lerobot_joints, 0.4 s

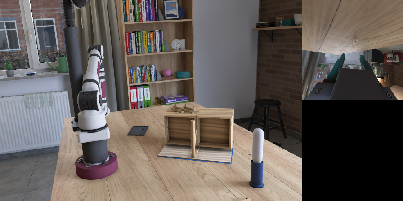R joints -77 49 137 115 73 -25, -56 414 54, -47 71 -53, -83 -56 0, 47. Camera -18 -1036 523, 24 94 -23, 96 -26 -6
{"j1.pos": -76.5, "j2.pos": 49.3, "j3.pos": 136.6, "j4.pos": 114.9, "j5.pos": 73.4, "j6.pos": -25.4, "grip.pos": 59}

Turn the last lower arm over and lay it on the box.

{"j1.pos": -77.5, "j2.pos": 56.2, "j3.pos": 134.1, "j4.pos": 117.3, "j5.pos": 77.2, "j6.pos": -30.0, "grip.pos": 32}
